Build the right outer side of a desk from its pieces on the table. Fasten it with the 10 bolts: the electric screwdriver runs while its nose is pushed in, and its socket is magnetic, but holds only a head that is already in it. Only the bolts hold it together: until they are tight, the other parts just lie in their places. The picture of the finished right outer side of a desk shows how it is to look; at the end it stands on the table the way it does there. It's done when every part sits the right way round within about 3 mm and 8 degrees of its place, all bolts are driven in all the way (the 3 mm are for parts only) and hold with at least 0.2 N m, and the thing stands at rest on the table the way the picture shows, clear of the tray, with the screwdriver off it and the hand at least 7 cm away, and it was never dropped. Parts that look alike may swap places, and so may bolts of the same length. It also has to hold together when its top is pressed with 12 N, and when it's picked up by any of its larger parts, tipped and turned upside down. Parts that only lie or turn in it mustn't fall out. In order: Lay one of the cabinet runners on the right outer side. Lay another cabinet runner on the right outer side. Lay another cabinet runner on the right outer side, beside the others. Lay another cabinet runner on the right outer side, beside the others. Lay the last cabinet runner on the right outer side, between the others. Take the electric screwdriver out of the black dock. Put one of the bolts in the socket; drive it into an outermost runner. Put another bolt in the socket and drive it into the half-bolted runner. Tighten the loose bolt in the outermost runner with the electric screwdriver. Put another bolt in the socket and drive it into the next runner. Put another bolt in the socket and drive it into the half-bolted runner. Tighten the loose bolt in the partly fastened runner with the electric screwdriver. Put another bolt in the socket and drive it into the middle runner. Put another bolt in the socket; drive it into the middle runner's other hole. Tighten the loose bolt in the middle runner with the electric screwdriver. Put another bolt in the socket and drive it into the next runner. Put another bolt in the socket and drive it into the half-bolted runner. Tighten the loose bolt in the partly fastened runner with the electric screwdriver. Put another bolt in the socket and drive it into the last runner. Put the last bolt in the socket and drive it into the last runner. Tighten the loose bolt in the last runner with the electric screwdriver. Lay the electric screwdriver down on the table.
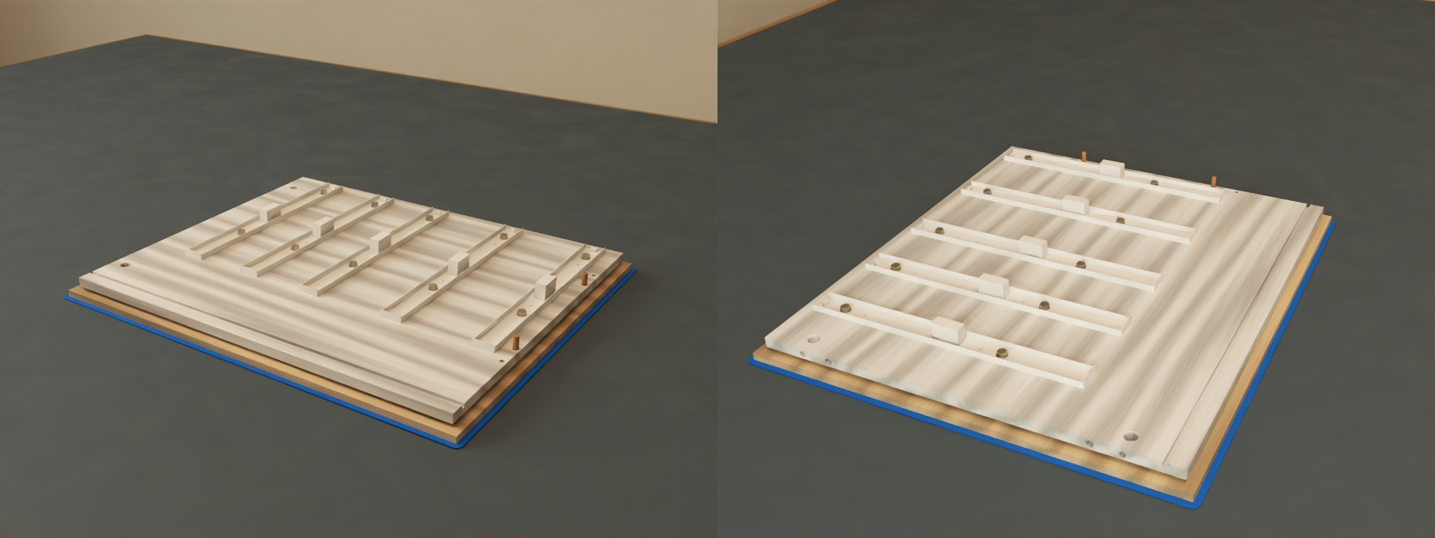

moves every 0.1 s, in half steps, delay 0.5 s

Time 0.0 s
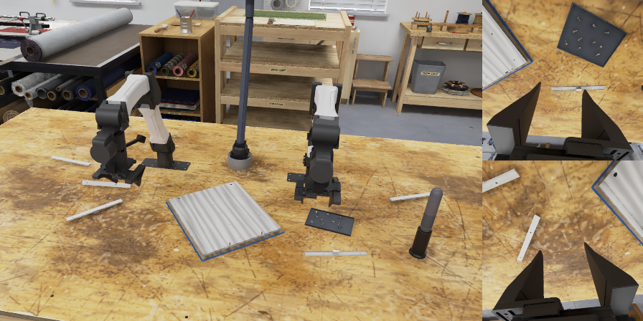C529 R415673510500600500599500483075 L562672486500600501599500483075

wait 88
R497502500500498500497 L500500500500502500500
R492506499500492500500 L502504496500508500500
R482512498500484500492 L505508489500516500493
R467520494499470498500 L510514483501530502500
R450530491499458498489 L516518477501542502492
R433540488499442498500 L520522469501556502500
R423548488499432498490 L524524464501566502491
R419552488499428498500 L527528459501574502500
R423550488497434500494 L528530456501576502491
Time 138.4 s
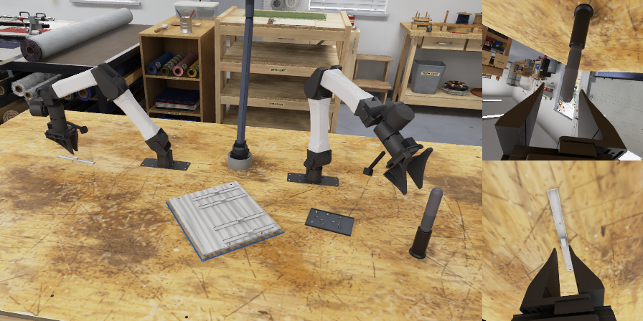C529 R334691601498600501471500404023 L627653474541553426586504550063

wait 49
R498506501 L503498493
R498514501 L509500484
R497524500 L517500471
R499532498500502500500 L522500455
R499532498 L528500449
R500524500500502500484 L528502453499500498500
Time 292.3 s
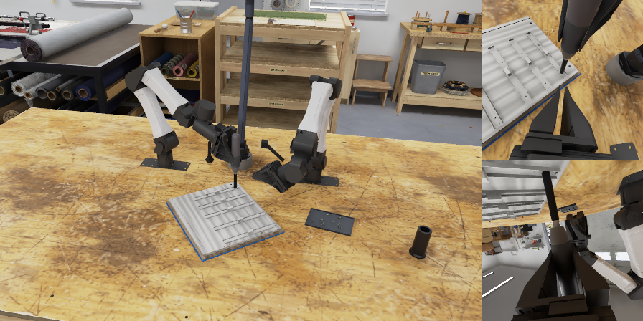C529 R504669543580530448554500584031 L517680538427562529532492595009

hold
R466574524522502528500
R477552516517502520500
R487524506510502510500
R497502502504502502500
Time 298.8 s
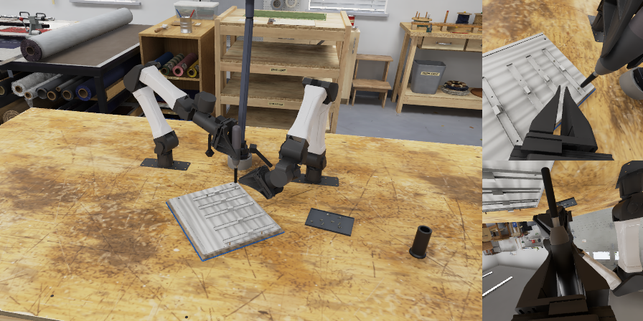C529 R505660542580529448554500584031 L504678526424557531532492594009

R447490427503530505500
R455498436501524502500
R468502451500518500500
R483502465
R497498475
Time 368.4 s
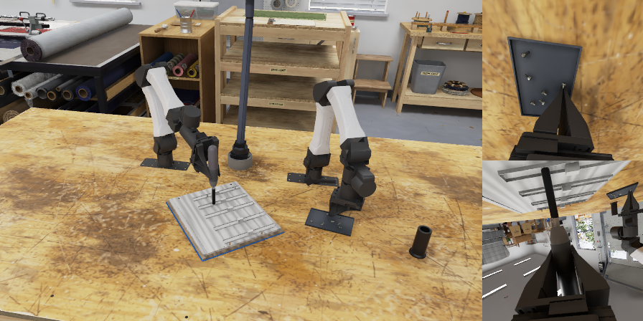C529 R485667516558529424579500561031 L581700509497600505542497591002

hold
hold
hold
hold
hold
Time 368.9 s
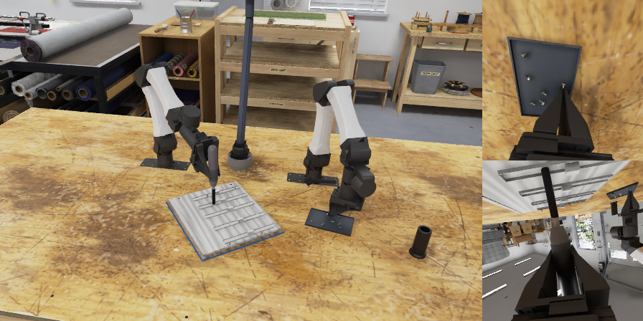C529 R485667516558529424579500561031 L581700509497600505542497591002

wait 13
R504486495496500498500
R506464488491500494500
R507452485490500492500
R508444487487500492500
R508444490
R506444491
R506446491491502494500 L500498500
R509450491493504493500 L500494500
R513454494497508492500 L496486498500500503500
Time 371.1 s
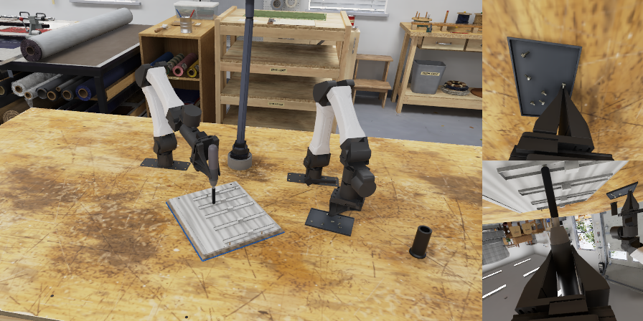C529 R485666516558530424580500561031 L581700509497600505542497591003

R518452497500512490500 L488478496499500506500
R526448502504520485500 L471472496498500511500
R532446507506528481500 L453468496497502519500
R537446511507536478500 L432466496496504529500
R541446513504542475500 L414466499498506538500
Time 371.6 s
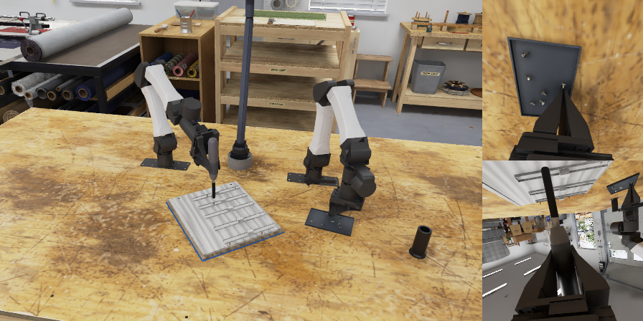C529 R486660516557529423580500560031 L581700509497600505542497591003

R543448516501544470500 L399470505499508544500
R544450518494544467500 L390474511503508549500
R543452519492546467500 L384476520506508550500
R543454519488544465500 L384474530508508550500
R543456519485542464500 L385472539511510551500
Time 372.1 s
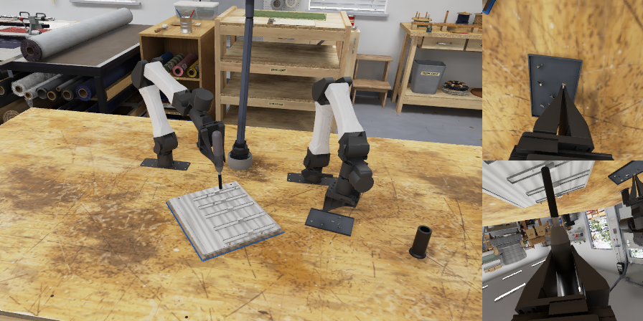C529 R490654519545535418589490544031 L573694508485599503543504590003

R540460516482536467500 L391472547514510551500
R535468512481530469500 L400472553515510546500
R529476507483522475500 L412470552515508539500
R521482502486516480500 L429470545513506530500
R514484500491512484500 L446474535512506524500
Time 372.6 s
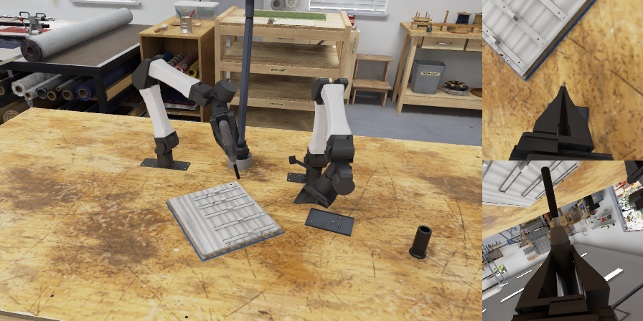C529 R498648525520531407596473511031 L548687511450586507544519588003

R508486497492508486500 L464480525509504516500
L476484514
L487488506
hold
hold
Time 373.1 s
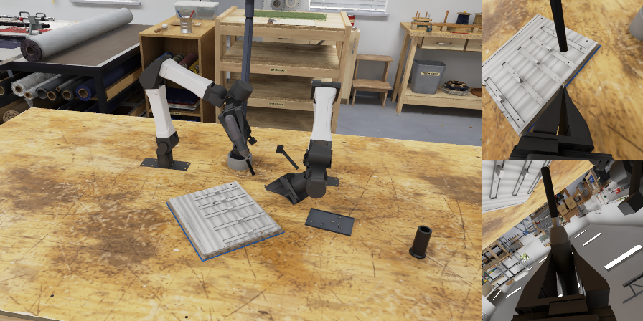C529 R505646528505520402591459496031 L526681522425563520543525587003

hold
hold
hold
hold
hold
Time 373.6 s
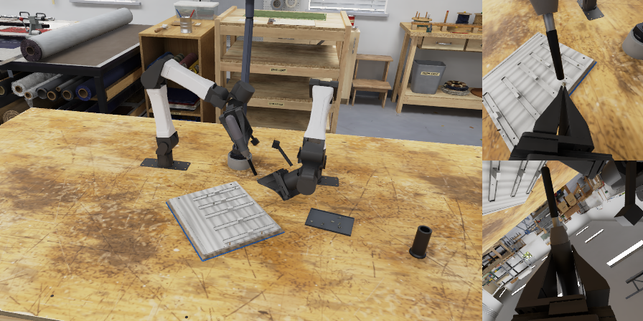C529 R506646528504518402590457495031 L520678526421557524543525587003

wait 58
L498494501
L496488501500500497500
L494482499
R502486496495502493500 L494482499500500500500
R502488496 L496486501
R503488498498502494500 L496490501501500502500
R502490499 L496492501502500503500
R504492499498502494500
L496494498
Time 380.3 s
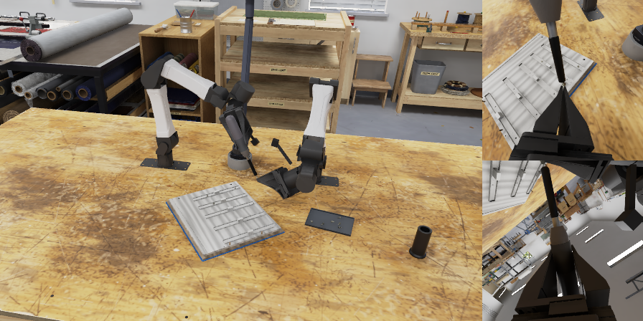C529 R506646528504518402590457495031 L520676526422557524544524587003

R503492498498500494500 L495492496
R504492499 L495492493
R507492500499498491500 L497492495501498504500
R509492499 L498494497507496503500
R507494500499498496500 L496494498516490499500
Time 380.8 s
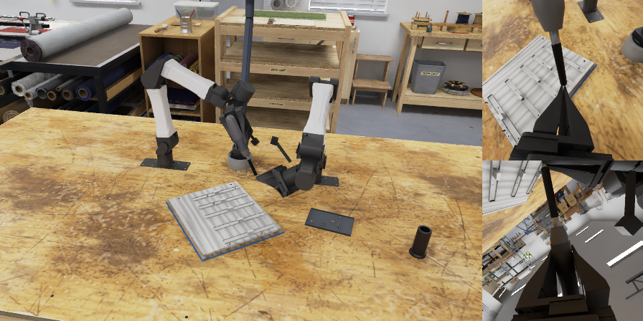C529 R506646529504518402590457495031 L519674526422557524544525586003

L497494500525486494500
R507492500500500493500 L499494498531484493500
L498494501531484493500
R504492499498500494500 L498492501531484493500
R506490498494492495500 L498492501527486496500
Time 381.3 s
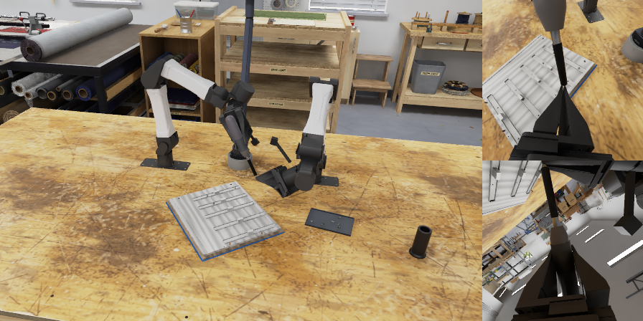C529 R506646528504518402590457495031 L519674525422558524544523587003

R508488497486478498500
R509484499480464499500 L497490502507496503500
R511482502476458500500 L496490501
R511480502476458500500
R509480503476460500500
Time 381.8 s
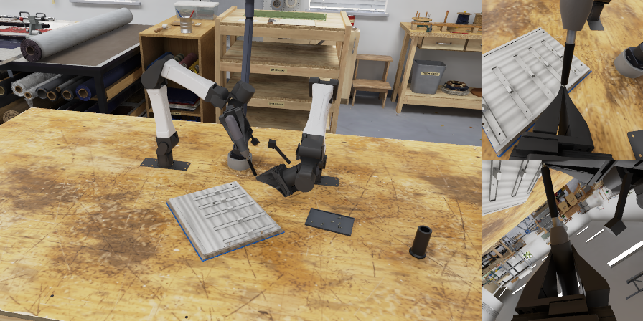C529 R506646528503518402590457495031 L520675526424558528534500594003

R509478503476460500500
R507478503476460500500
R505478504476460500500
R503478505474460498500
R503478505473462499500
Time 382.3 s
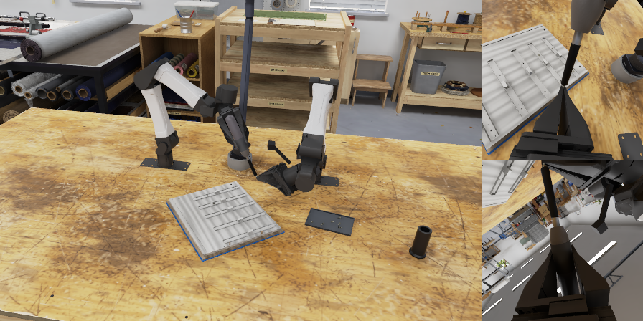C529 R507645528527506404589462523031 L520675526424558529531493595002

R503476505473462499500
R503478505474462501500
R502480506474462501500 L497492500
R501480504472462502500
R501480504472462502500
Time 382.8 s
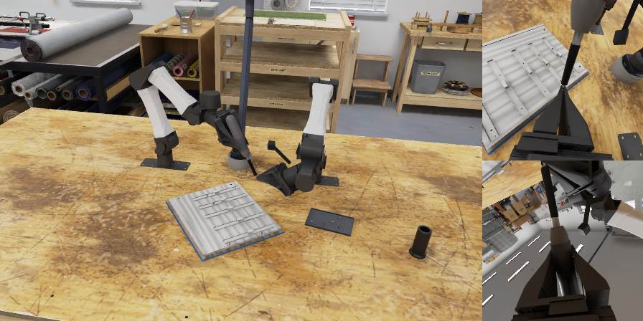C529 R508644529556493418578473556031 L520675526424558529531493595002

hold
R498480501497502495500 L496488501
R499480498509526489500
R499482496515536487500 L496490498502500506500
R499484496517538486500
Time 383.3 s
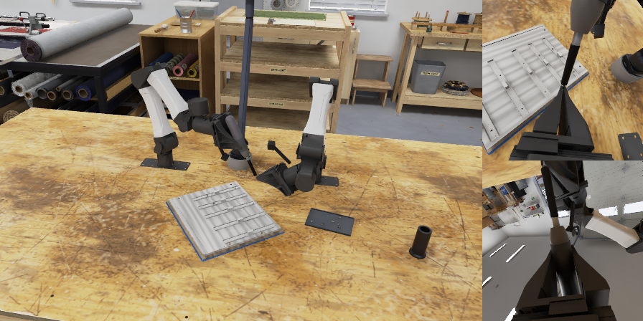C529 R508644530579485441558488581031 L520675526424558529531493595003

R500486497518538487500
R499480498511528488500 L497492500502500503500
R500470500498510487500 L497496500501500502500
R501460502491498487500 L500502500500500500500
R501452502487496485500 L503506500498500497500
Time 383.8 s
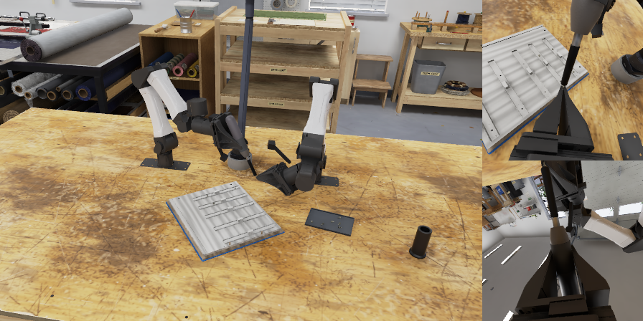C529 R508644530577486438560486579031 L520674526424558529531493595002

R500450500489498484500 L503508500
hold
hold
hold
L502502499
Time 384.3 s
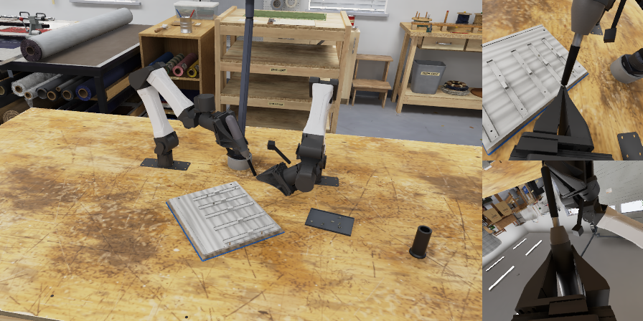C529 R508644529565489424573478565031 L520674526424558530532492595002

hold
L500502500499500498500
hold
hold
hold
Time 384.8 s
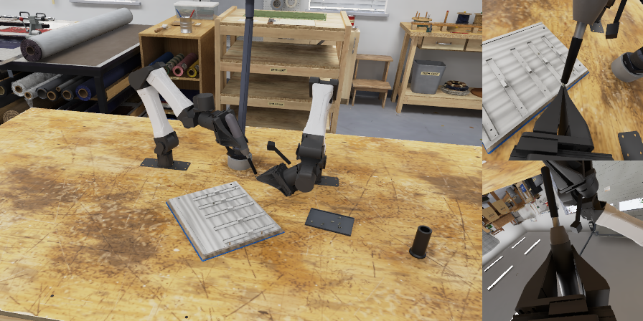C529 R508642529565487425572478566031 L520675526425560530532493595002

hold
hold
hold
hold
hold
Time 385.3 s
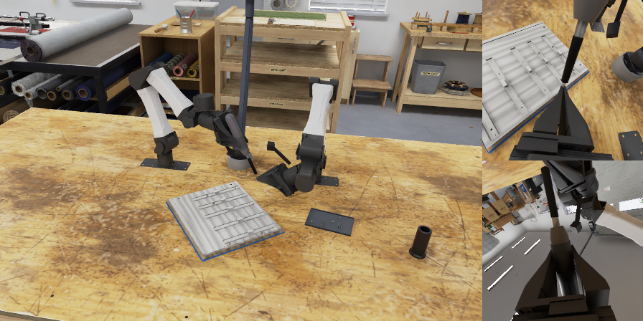C529 R508642529565487425572478566031 L520676526426560529531493595002

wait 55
R501462502492500486500
R500460500497502485500
R497460500501506484500
R497460500507510483500
R497464500515514482500
R496466498521518481500
R494470499523524481500
R494472499525528480500
R493476497522530480500
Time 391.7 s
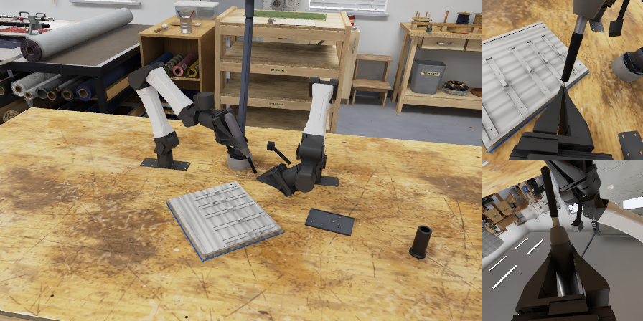C529 R507642529563489423573475563031 L520676526426560529531493595003

R495476496520532479500
R493478497515534480500
R493478497513536481500
R492480499509536481500 L502500499498502501500
R492480499505536482500 L503500498496504505500
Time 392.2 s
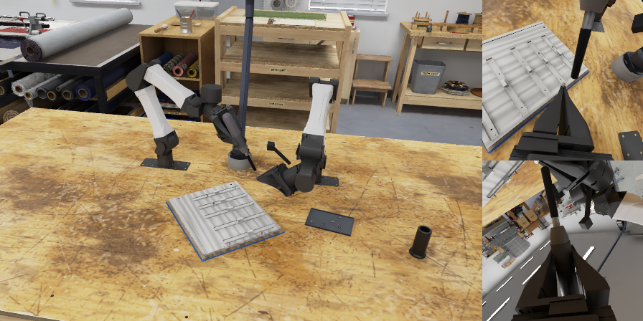C529 R506642529548505412581459542031 L520676526426560529531493595003

R493484497501534484500 L505502497491510511500
R498486497497530485500 L507504495485514518500
R499490496495526486500 L507504495479518522500
R502492496494520487500 L504500495476520524500
R505490497494514487500 L500494497477518523500
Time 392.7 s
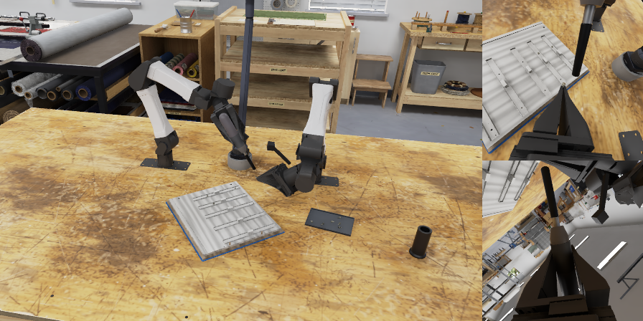C529 R503643530523516404586450512031 L520676526425560530532493594003

R507490495 L499492498482514520500
R507488495 L497490500488508514500
L496490501
L497492500
hold
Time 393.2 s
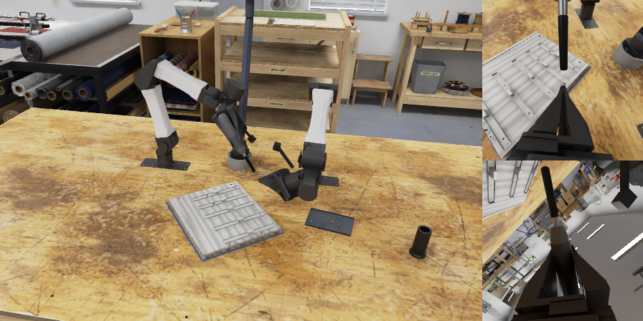C529 R502644530505515401585448496031 L521676525421553531544512589003

hold
L498498501
hold
hold
hold
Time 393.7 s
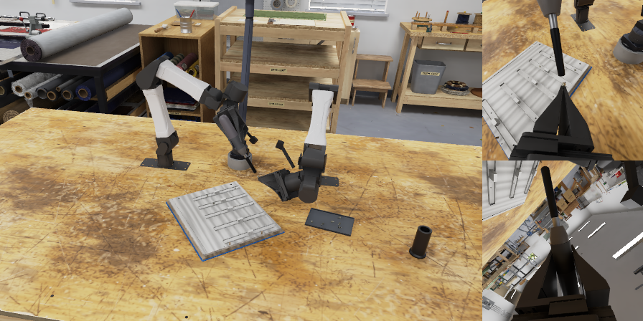C529 R503645530504515401585447495031 L521674525419549532547522586003

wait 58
L498496501501502504500
L494494502509504516500
L490490502512506524500
L488490501509506520500
L490488500
R502486496 L493490500502500503500
L494490502501498502500
R503486498497502492500 L496490501
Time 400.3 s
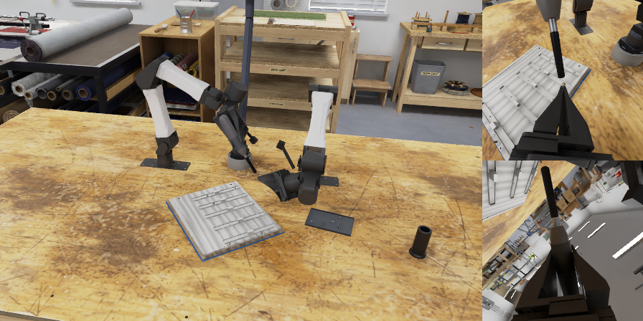C529 R503645530504515401585447495031 L520674525417543535547522586003

R504488499 L497490500502498503500
R507488500499500491500 L496492498
L498492497
R507490500499500491500 L497492495
L497492495
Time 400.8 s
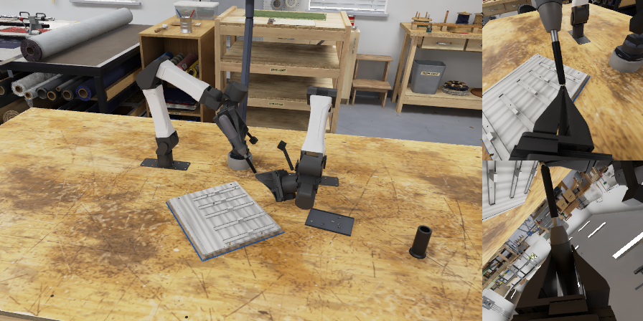C529 R503645530503515401585447495031 L518672525415537537547523585003

R510488500498498490500 L497492495
R512488499499498488500 L497492495505496504500
R510490500 L499492496513490501500
R509490499499498491500 L500492497520482498500
R509488499 L500494500527480496500
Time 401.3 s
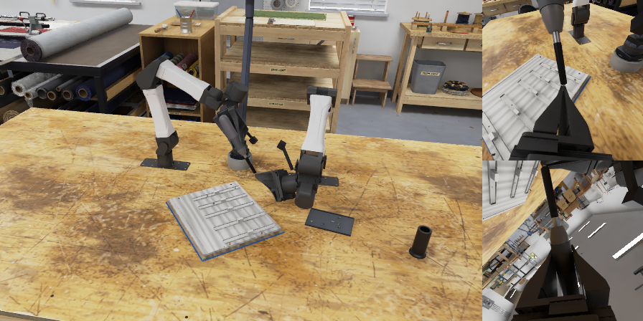C529 R503645530503515401585448495031 L518671525415537537547522586003

R509488499498498490500 L501494502530478494500
R507488500498500490500 L501494502530480494500
R508488497496496491500 L500492503528480495500
R508484497489484495500
R510482498479472498500 L498490501
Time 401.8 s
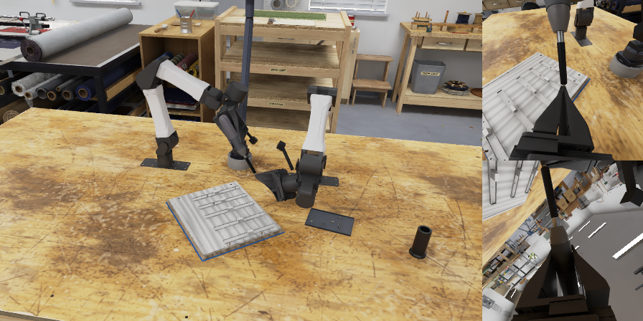C529 R503645530503515401585448495031 L518671525413537534542514590003

R512480499473464499500
R513478501470460499500 L499490498503498505500
R509478503470460499500
R508476504472462498500
R506476505472462498500
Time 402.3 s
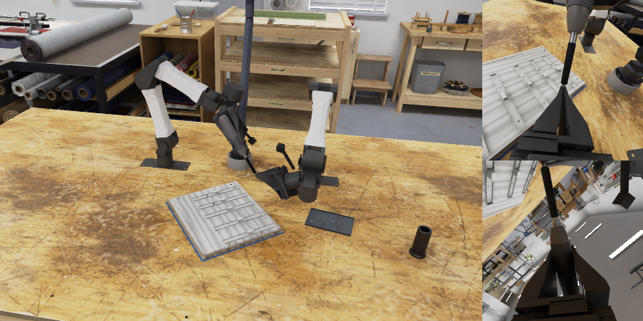C529 R503645529508512401586448501031 L519672526412537530530495595003

R506474505470462499500
R505474507470462499500
R505474507471462501500
R505478507470462502500
R505478507470464502500
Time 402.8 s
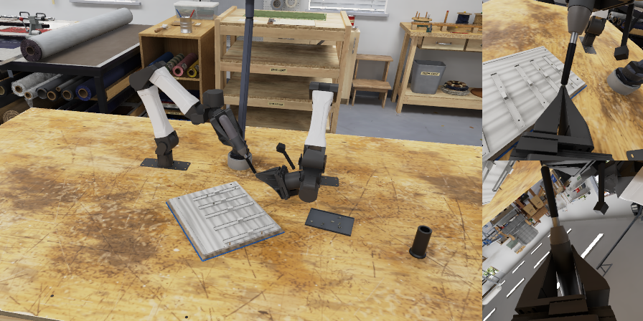C529 R504644530537493408583457537031 L519672526412537529530495595002

R503480505470464502500
R502480506470464502500
R502480506469464505500
R499480506472470502500
R498482504491492497500 L497490502
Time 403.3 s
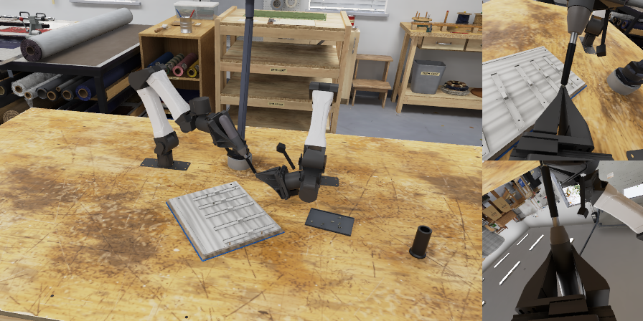C529 R505643531564480426569473567031 L519672526412537529530495595003

R498482501508516490500 L497488502
R499480498517530486500
R498482497520534483500
R499482498521534485500
R499480498519530485500
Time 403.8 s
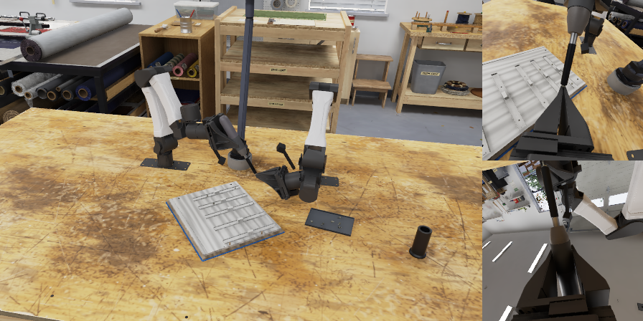C529 R506643532582473449550490586031 L519672526412536529530495595002

R497472500505516487500 L498494501502500503500
R497464502491502487500 L500498500501500502500
R498456501487498485500 L503504500500500500500
R497448500487498482500 L503506500499502498500
L501506502
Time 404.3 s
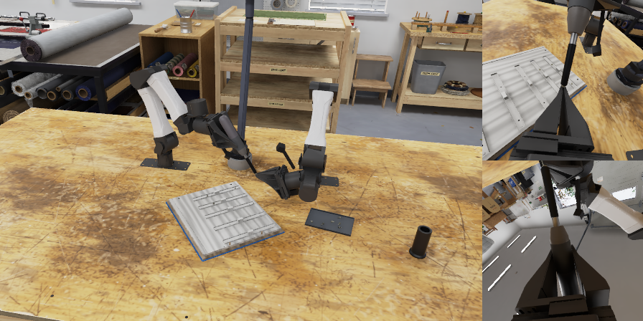C529 R505643531565479427568473568031 L519672526412537529529495595003

hold
R498462504
hold
hold
hold
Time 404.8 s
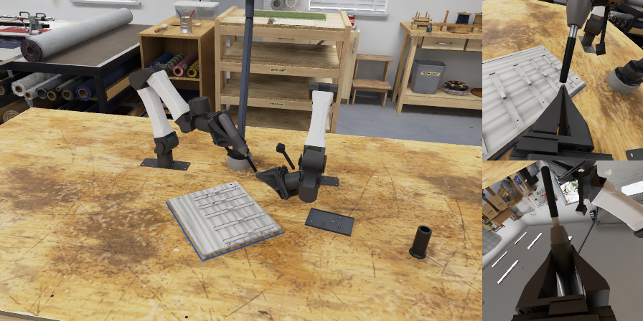C529 R504641530561477424570471565031 L519672526412537530530495595003

hold
hold
hold
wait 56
R498466504496500488500
R497464502501502487500
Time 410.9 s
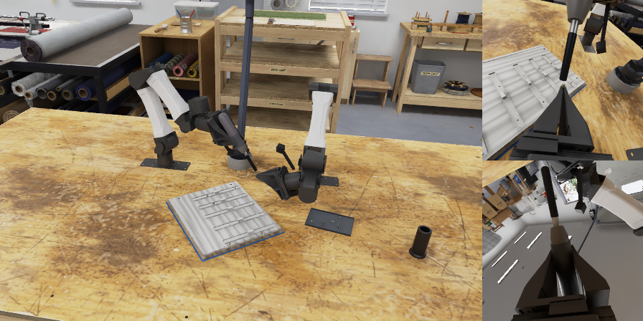C529 R504641530561477424570471565031 L519673526412537530530494595003

R497464500507506485500
R498464501512510486500
R500466500520514486500
R500468500524518486500
R500472497527522486500
R502474496527526486500
R502476496524528486500
R502478496521530488500
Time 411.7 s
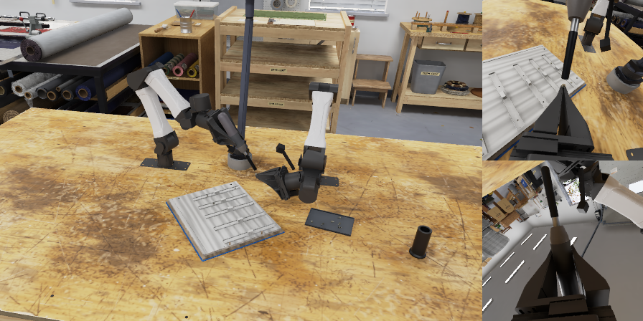C529 R504640530558483421572465560031 L519673526412537530530494595003

R501480494516532489500
R501480494515534490500 L501502502499500498500
R501482494510534490500 L503506500496502498500
R502482496504534492500 L504508499489506498500
R502484496500530493500 L508512497480510499500
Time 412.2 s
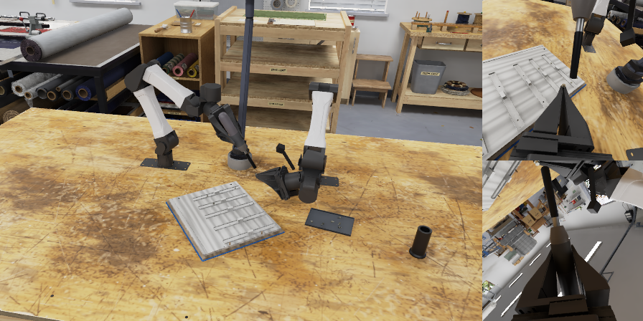C529 R504641530542504409581453536031 L519673526412537530530494595003

R504488495497526492500 L508514497473514499500
R504490495494522492500 L506512498467516498500
R507492495494516492500 L504508499467518498500
R507492495494512492500 L503504500472516498500
R507492493 L501498502478512500500
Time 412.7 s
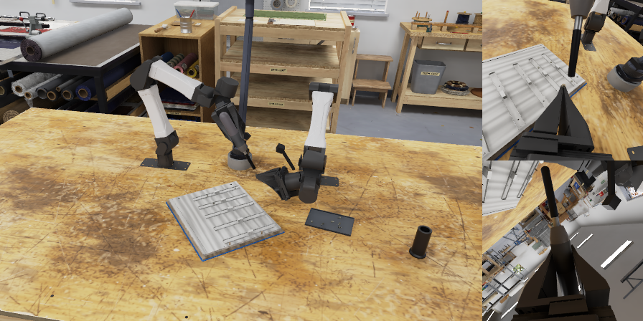C529 R503642529518517403587451507031 L519673526413539530531497595003

L498494501487506499500
L496492501
hold
hold
hold
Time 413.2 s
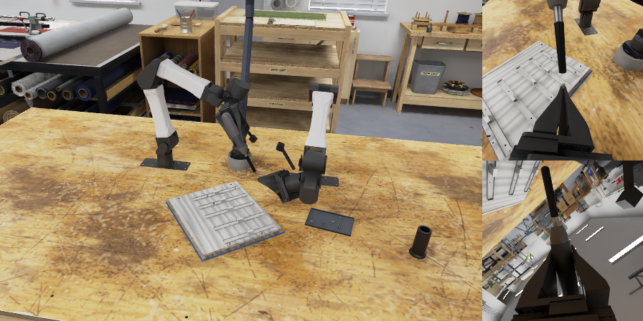C529 R504644529504517401588452496031 L521675525417547530543518589003

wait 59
L498498501
L495490503500500500500
L491486504
R503484498 L491484504500500503500
R503486498497502492500 L492486503502500503500
R503486498 L496490501502500503500
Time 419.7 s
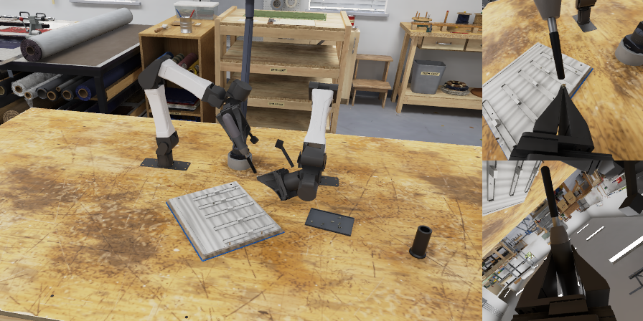C529 R504644529503517401588453495031 L520674525418548530545523586003

R506488498497500492500 L496492498
hold
R506492498499500491500 L495494496
R507492500500500493500 L497494495
hold
